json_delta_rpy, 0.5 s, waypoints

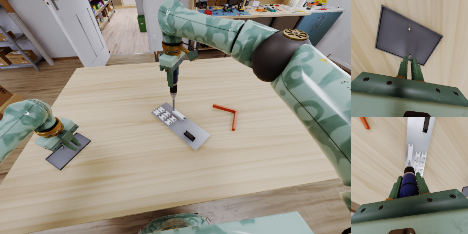R 622 -53 206, 1 0 -100, -83 55 -1, 33. L 464 380 34, 0 0 -100, 91 -41 0, 11. Base. Camera 179 -9 519, 62 -8 -78, -12 -99 0

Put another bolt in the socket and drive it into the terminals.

{"right": {"position": {"x": -0.2, "y": 0.0, "z": 1.2}, "grip": 0.21}, "left": {"position": {"x": 2.5, "y": 4.2, "z": -15.8}, "rotation": {"roll": 0.0, "pitch": 0.1, "yaw": 0.8}}, "base": {"forward": 0.0, "left": 0.2, "turn_left": 0.0}}
